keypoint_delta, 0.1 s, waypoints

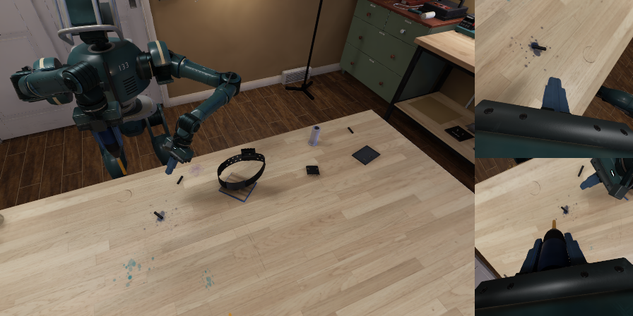R -365 544 583, 0 100 0, 96 0 28, 38. L -258 790 688, -43 83 -34, -75 -13 64, 0. Base. Camera 1691, 0 72 69, 100 0 0

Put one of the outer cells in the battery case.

R500499500510500503490500498 L478535539567537551581535556 B500501500
